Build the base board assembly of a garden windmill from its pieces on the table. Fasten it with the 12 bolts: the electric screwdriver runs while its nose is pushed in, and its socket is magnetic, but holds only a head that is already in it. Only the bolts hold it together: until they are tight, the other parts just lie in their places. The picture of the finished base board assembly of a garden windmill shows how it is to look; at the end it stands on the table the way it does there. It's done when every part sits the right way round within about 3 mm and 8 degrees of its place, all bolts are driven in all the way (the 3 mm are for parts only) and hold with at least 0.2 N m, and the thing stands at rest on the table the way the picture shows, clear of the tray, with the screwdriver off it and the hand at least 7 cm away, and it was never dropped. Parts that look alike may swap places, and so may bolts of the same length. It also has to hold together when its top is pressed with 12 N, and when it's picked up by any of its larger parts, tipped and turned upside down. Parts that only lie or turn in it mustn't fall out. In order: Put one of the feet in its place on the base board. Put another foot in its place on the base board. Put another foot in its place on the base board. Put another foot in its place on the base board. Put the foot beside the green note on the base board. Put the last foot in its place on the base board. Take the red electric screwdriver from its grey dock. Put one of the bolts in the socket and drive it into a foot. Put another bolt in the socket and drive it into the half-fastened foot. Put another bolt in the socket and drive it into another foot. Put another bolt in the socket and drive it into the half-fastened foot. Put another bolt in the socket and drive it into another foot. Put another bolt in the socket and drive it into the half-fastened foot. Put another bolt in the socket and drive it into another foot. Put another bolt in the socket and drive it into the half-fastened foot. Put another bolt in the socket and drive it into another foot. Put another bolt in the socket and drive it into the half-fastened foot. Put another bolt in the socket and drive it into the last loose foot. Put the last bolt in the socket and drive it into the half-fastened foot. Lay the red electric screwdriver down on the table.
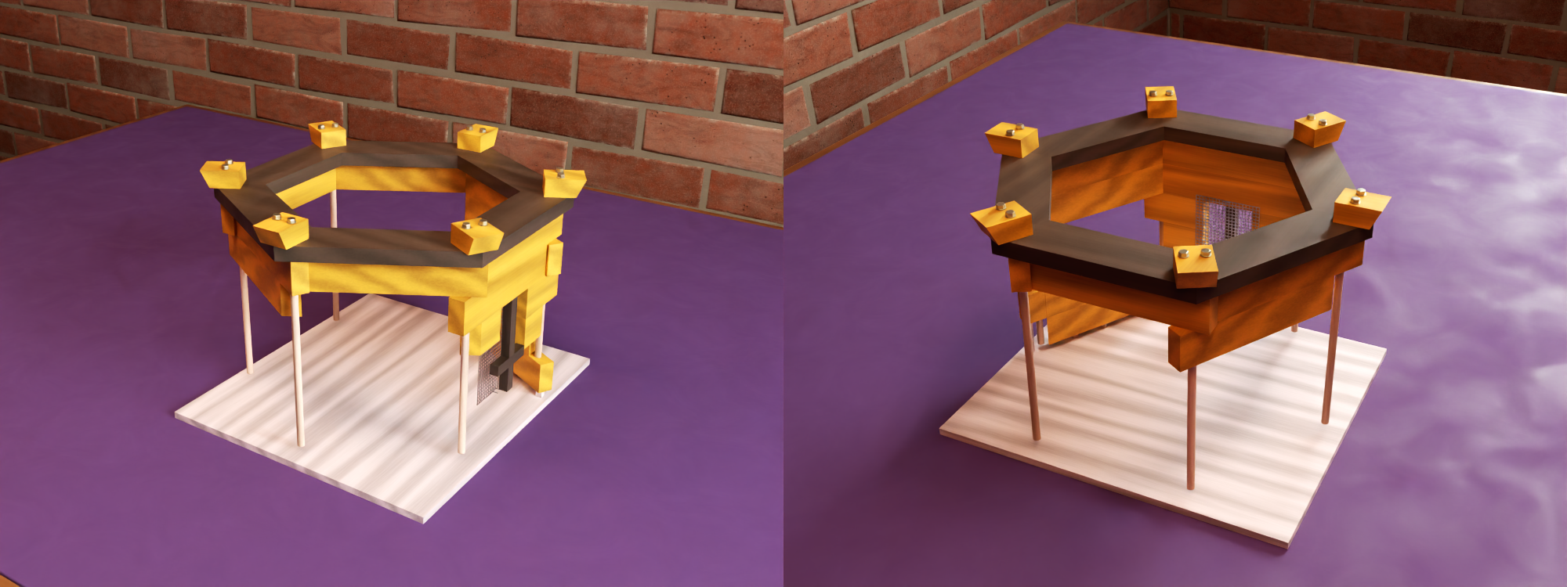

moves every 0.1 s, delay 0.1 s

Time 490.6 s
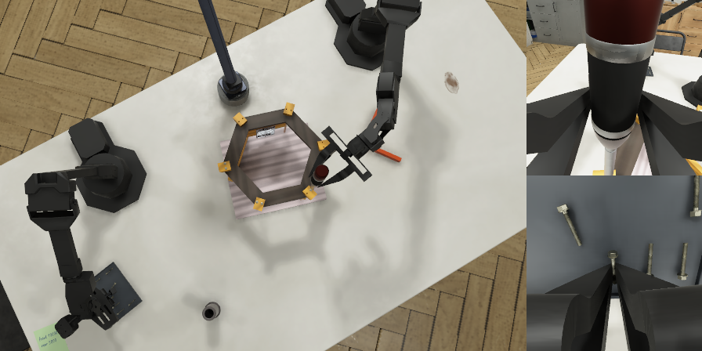C579 R389857219501600500564499424002 L533767294428526436434504575030

R500464491496499500500
R500468492
R500474492497500500500
hold
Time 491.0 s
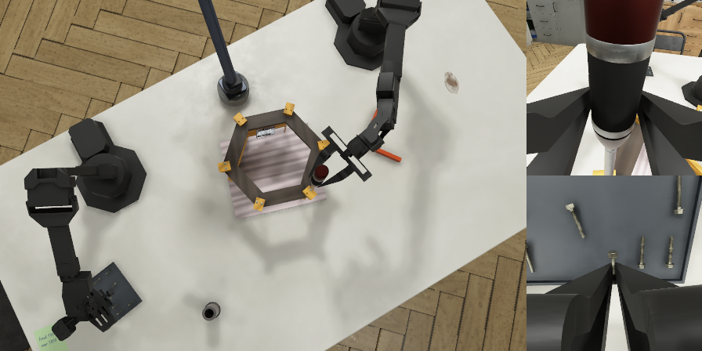C579 R390851219502600500565499424002 L533767294428526436434504575030

hold
hold
R500486493
hold
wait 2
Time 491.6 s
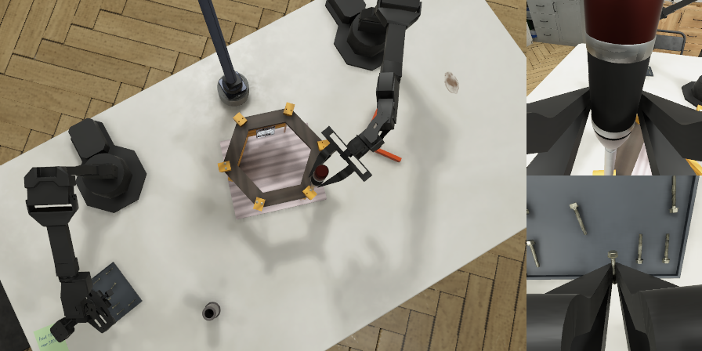C579 R390849219502600501565500424002 L533767294428526436434503575030

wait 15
R503482495496500499500
R509473498497500497500
R520468505499500495500
R534469516501499492500
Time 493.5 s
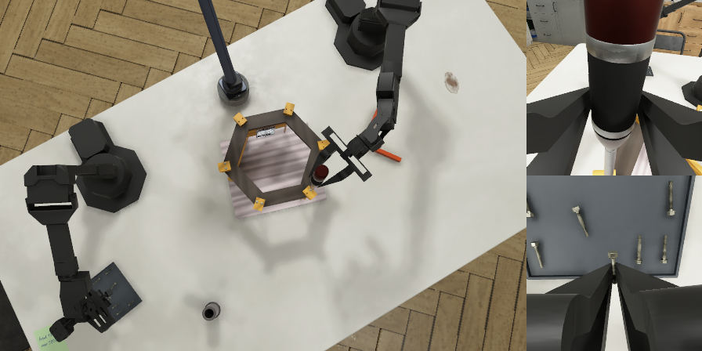C579 R390847219503600502565499424002 L533767294428526436434503575030

R546473524503498489500
R551476530505497487500
R553479533506497486500
R554480535507497486500
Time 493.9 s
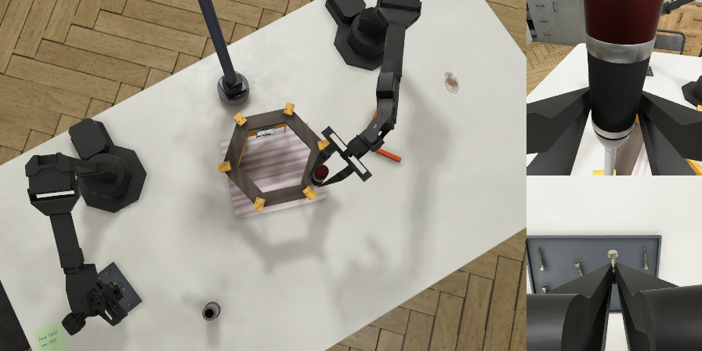C579 R404841227514599508566497425002 L533767294428526436434503575030

R555480536507497486500
R554479538508497486500
R551479540508497486500
R546479542509497486500
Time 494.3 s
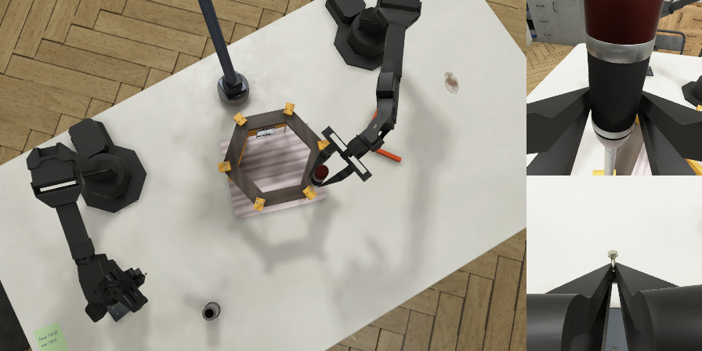C579 R421837238528594518568494427002 L533767294428526436434503575030

R544479544509497487500
R542478546510496487500
R542477547510496487500
R540476548510496486500
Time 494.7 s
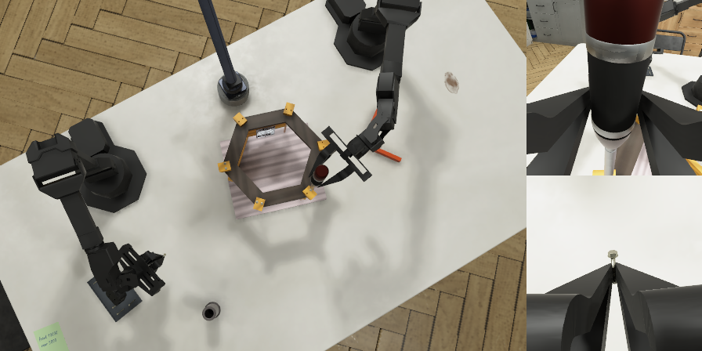C579 R435832252539587530570493429002 L533767294428526436434503575030

R538474549511496486500
R537473550512495486500
R534472552512495487500
R532470555513494487500
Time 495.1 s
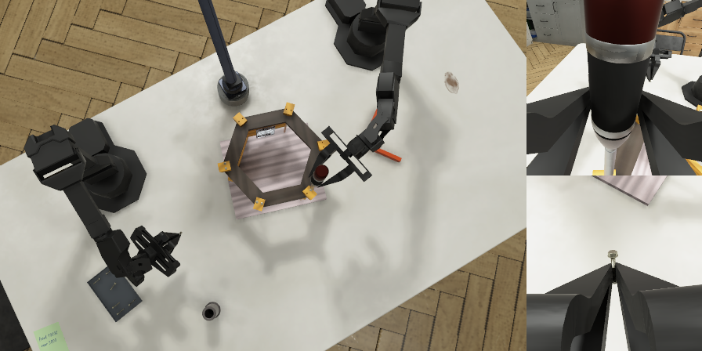C579 R447826267549576544572493431002 L533767294428526436434503575030

R528469556513494487500
R525469556514494487500
R522469555514494487500
R518469555515494488500
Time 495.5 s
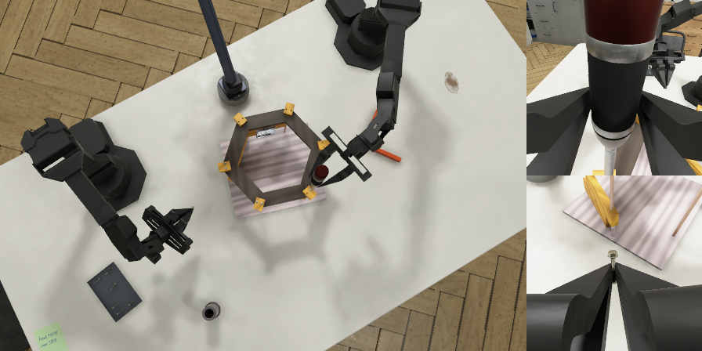C579 R456818284554561557576494435002 L533767294428526436434503575030

R515467555515493488500
R512465555516493488500
R510463554517493488500
R508461554517493488500
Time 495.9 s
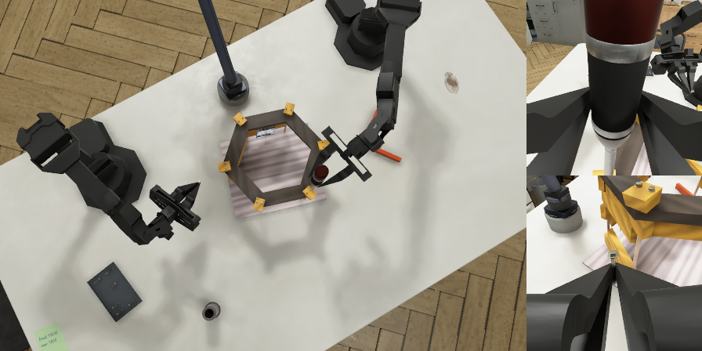C579 R461809301556544571580495440002 L533767294428526436434503575030

R505460554517492489500
R502460555517492489500
R501463552516493490500
R502467546513495492500
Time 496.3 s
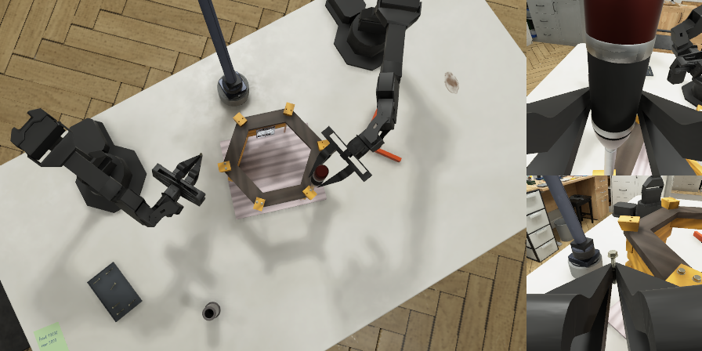C579 R463798318553524582584497446002 L533767294428526436434503575030

R505472537509497494500
R507476528505498495500
R507481518
hold
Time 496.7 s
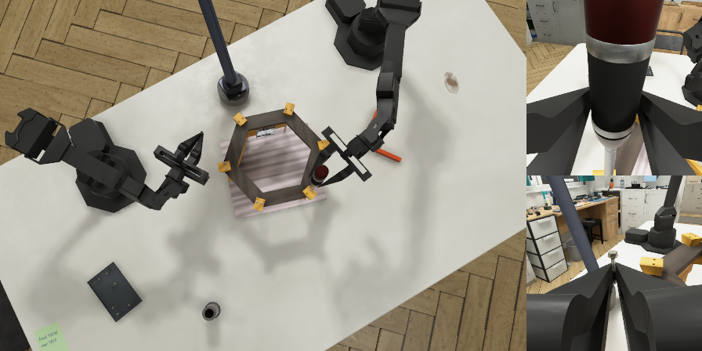C579 R464792330550513586587498450002 L533767294428526436434503575030

R503488504
hold
hold
hold
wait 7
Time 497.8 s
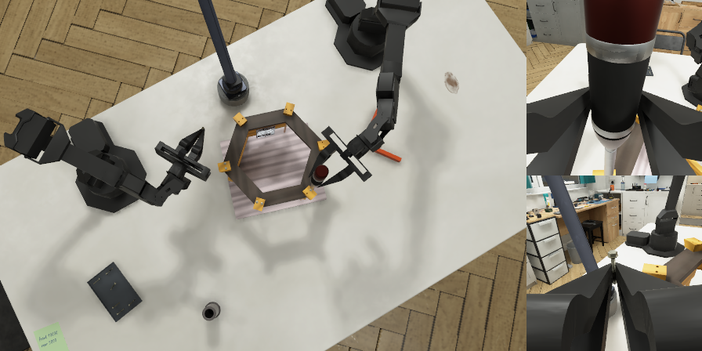C579 R465791331550512586587498450002 L533767294428526436434503575030

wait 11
R501492500500499497500 L497480503
R501493499500494498500 L490469503496502502500
R501495499500491498500 L478459504495504501500
R501496498499490499500 L460456508495508501500
R500495497499492499500 L444460513496510501500
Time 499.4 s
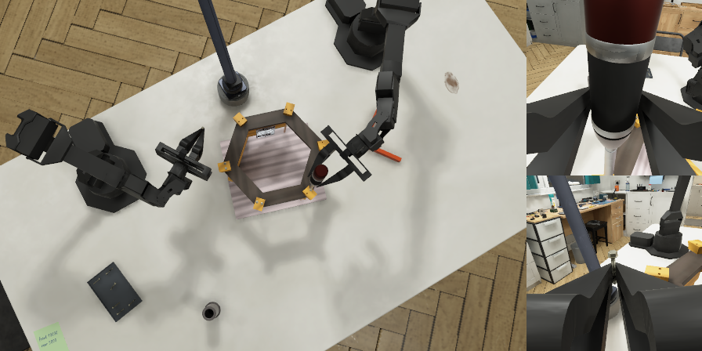C579 R465790332546512588589498454002 L532764293428526436435503576030

L432465518496511501500
R501494498 L427469522497511501500
L428472524497511501500
L432473527497511501500
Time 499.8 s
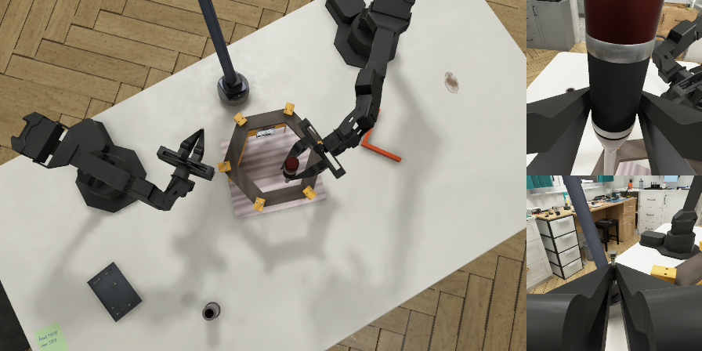C579 R464790331539513591592499460002 L513757297421526444443504582030

L436473529497510501500
L438472533497509502500
L439472537497509503500
L440473541496509503500
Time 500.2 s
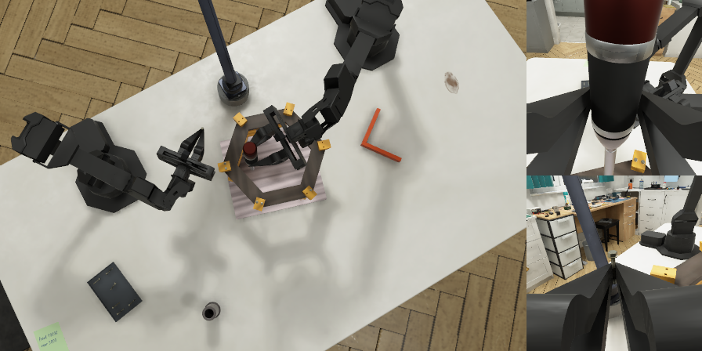C579 R464790331539513591592499461002 L491753305416526453452503588030

L442474543496508503500
L448474545496507504500
L459470546496505505500
L472469543495504506500
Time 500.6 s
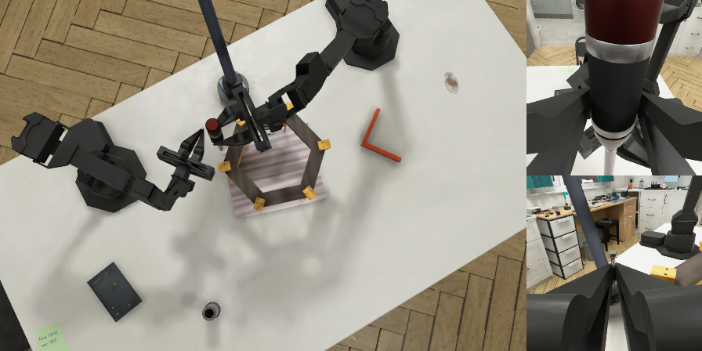C579 R464790331539513591592499461002 L471750317411526461461503592030

L485473535
L496476527496501505500
L504474520
L508473516
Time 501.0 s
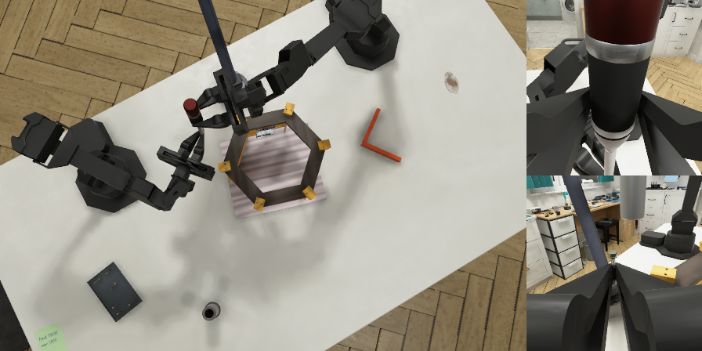C579 R464790331539513591592499461002 L461751327410525465465503594030

L508472513
L508471513
L508471513
L508470514
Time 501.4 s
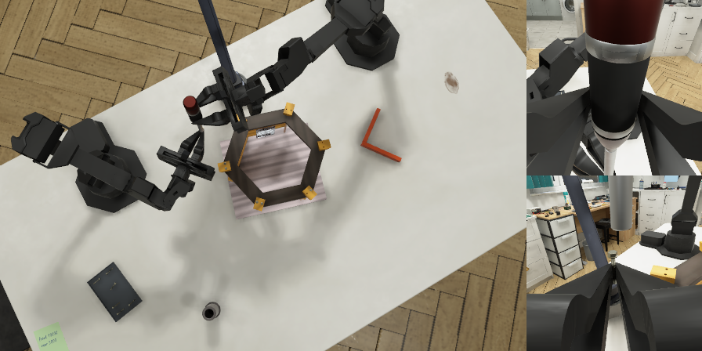C579 R464790331539513591592499461002 L461753329410525465464503593030

hold
L508468512
hold
hold
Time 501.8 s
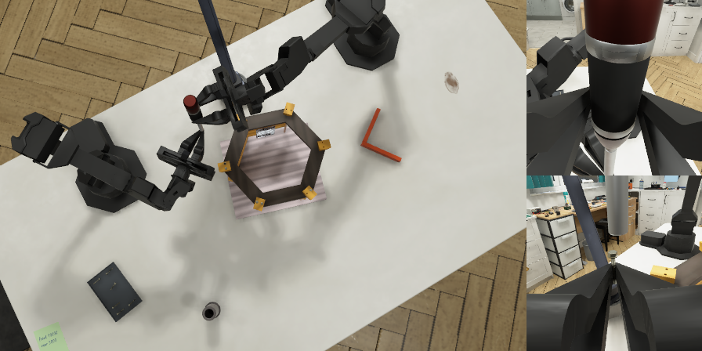C579 R464790331539513591592499461002 L461754330410525465464503593030

hold
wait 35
L507470511
L507472512
L507473513
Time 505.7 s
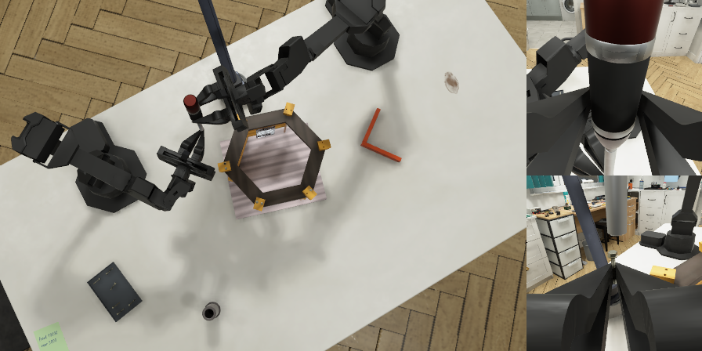C579 R464790331539513591592498461002 L461754330410525465464503593030

L507474513
L507474513
L508475511
L508475510
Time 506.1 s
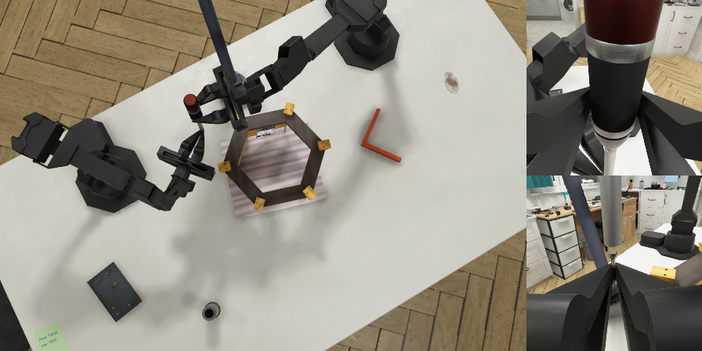C579 R464790331539513591592498461002 L461756331410525465465503593030

L508474510
L508473509
L508472510
L507473510
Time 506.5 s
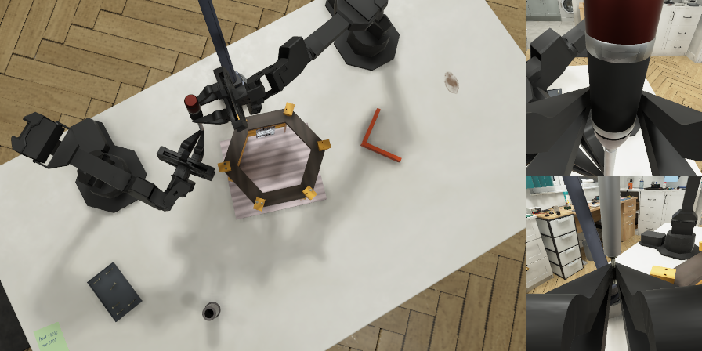C579 R464790331539513591592498461002 L461758331410524465465503593030

hold
L506473510
L505473511
hold
L504473512
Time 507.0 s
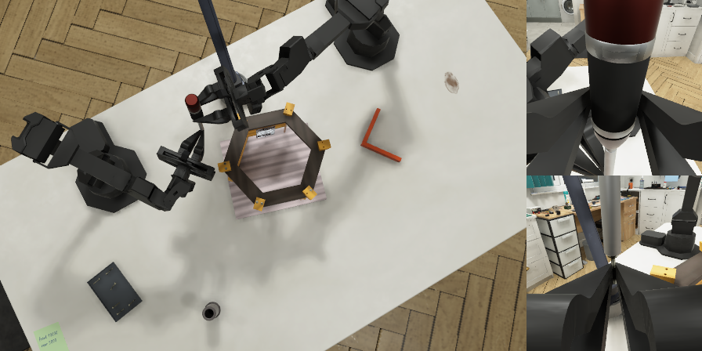C579 R464790331539513591592498461002 L461758331410524465464503593030

hold
hold
L506474509
L507475508
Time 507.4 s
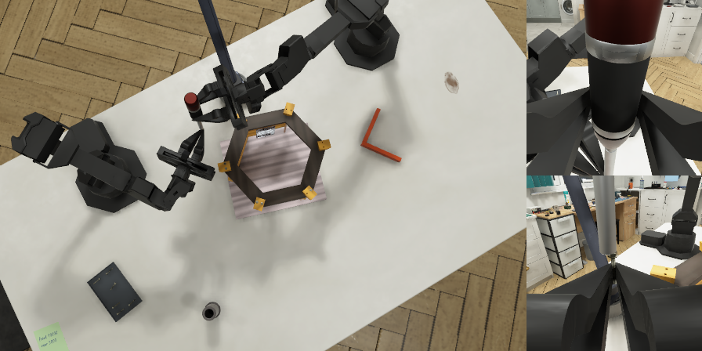C579 R464790331539513591592498461002 L461758332409524465465503593030

L507476508
L507477508
L507478508
hold
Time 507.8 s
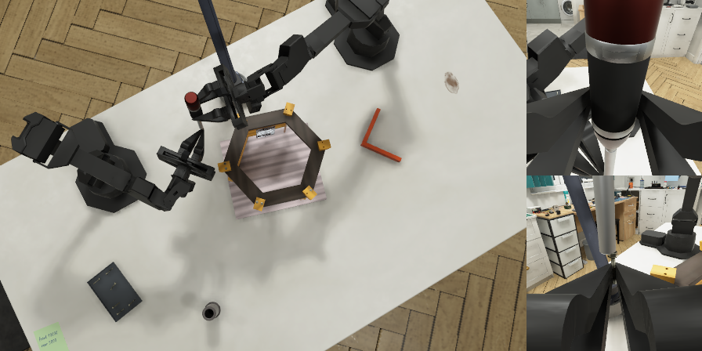C579 R464791331539513591592498461002 L461758332409523465465504593030

hold
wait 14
L505475505
L505470501
L505464494498500503500
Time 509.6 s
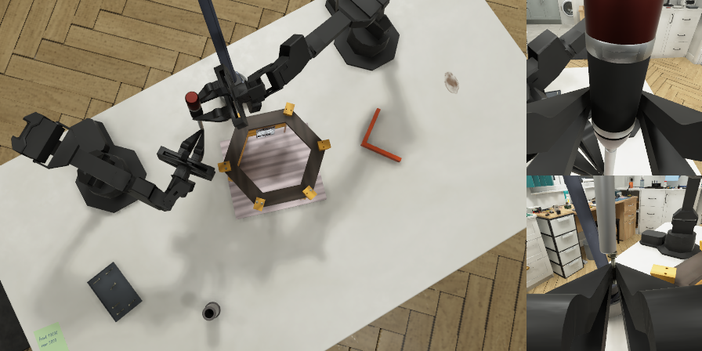C579 R464791331539513591592498461002 L461758332409523465464503593030

L506461485498500502500
L508471481499499501500
L510482485499499501500
L509484496
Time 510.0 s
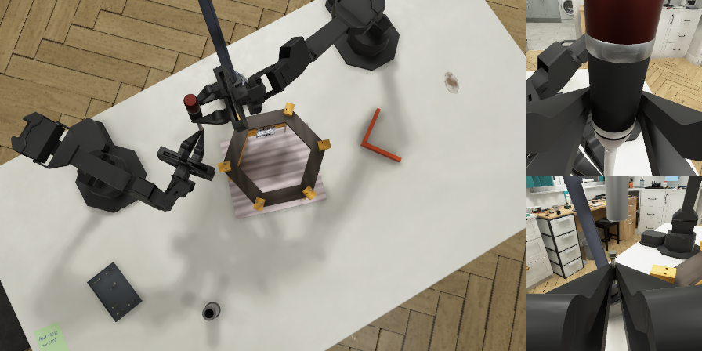C579 R464791331539513591592498461002 L462752328409524465465502594030

L506478509497500503500
L504475516497500504500
L504475517
L506471517
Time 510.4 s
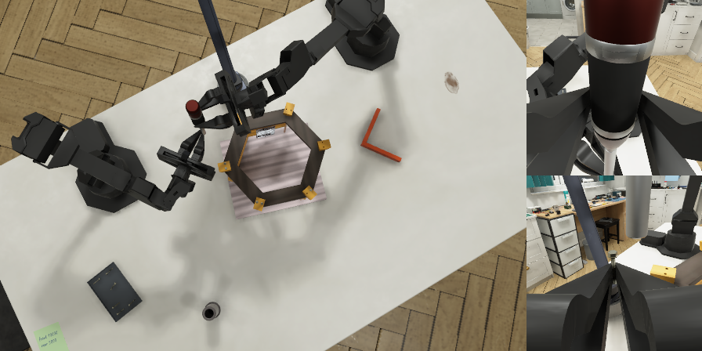C579 R464791331539513591592498461002 L462754327410526465464502593030

L507469515
L508470512
L507470511
L507470511
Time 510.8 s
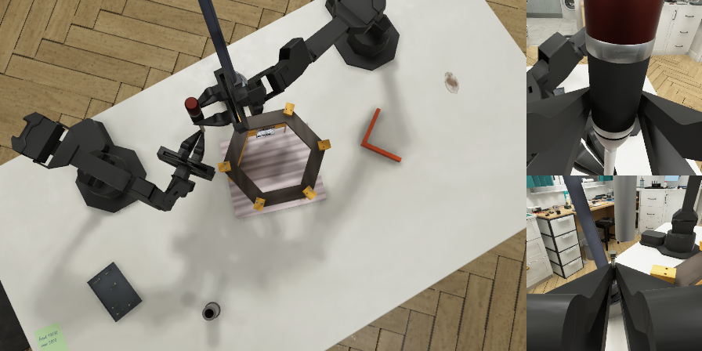C579 R464791331539513591592498461002 L462755329410526465464502593030

hold
hold
hold
hold
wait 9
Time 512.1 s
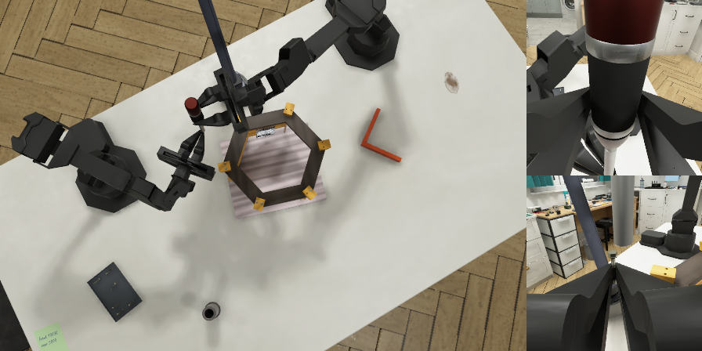C579 R464790331539513591592498461002 L462756329410526465464502593030

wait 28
L507469511
L507471512
L506472514
L506472514
L506471514
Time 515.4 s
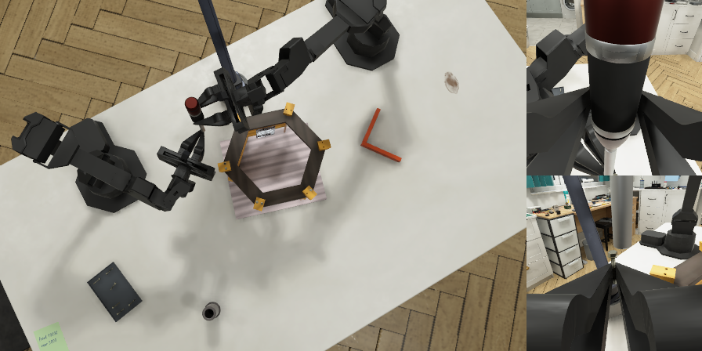C579 R464790331539513591592498461002 L462756329410526465464502593030

L507472513
L508472511
L509473510
L508472509
